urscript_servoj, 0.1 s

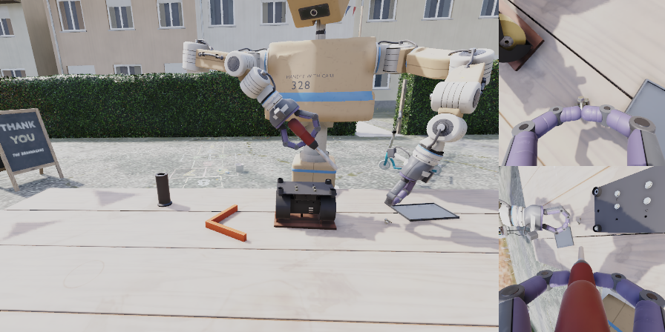R joints 94 29 -102 102 -37 14 -102, 391 -12 211, -3 69 -72, 0 -72 -70, 23, tips 0 -20 130, 0 19 130. L joints 81 29 -102 65 -61 20 91, 441 210 51, -10 -38 -92, -80 58 -15, 0, tips 0 7 128, 0 -7 129. Torso joints 507. Base. Camera 1175 2 366, -93 -24 -28, -24 97 -2
servoj([1.6475, 0.5083, -1.7735, 1.7750, -0.6494, 0.2516, -1.7885]) # right
rq_move(209) # right
set_thumb([0.000, -0.020, 0.130]) # right
set_index([0.000, 0.019, 0.130]) # right
servoj([1.4054, 0.5084, -1.7782, 1.1400, -1.0731, 0.3457, 1.5840]) # left
rq_move(255) # left
set_thumb([0.000, 0.007, 0.128]) # left
set_index([0.000, -0.007, 0.129]) # left
set_torso([0.507])
set_base([0.000, 0.000, 0.0000])

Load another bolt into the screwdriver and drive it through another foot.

servoj([1.6197, 0.3871, -1.7735, 1.7042, -0.6269, 0.2018, -1.7592]) # right
rq_move(238) # right
set_thumb([0.000, -0.007, 0.123]) # right
set_index([0.000, -0.003, 0.116]) # right
servoj([1.3112, 0.6416, -1.6543, 1.2450, -1.0303, 0.3485, 1.7345]) # left
set_thumb([0.000, -0.004, 0.121]) # left
set_index([0.000, 0.012, 0.115]) # left
set_torso([0.508])
